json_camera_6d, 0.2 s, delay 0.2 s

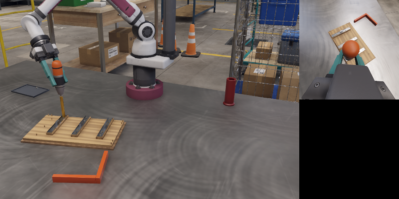R -324 -65 1108, 44 89 -9, -71 29 -65, 34. Camera 1318, -1 -91 -41
{"arm": {"position": [-0.324, -0.065, 1.108], "rotation": [0.551, -0.347, -0.759, -0.706, 0.291, -0.645], "gripper": 0.034}}

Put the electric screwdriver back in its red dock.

{"arm": {"position": [-0.324, -0.062, 1.110], "rotation": [0.553, -0.342, -0.760, -0.705, 0.293, -0.646], "gripper": 0.000}}
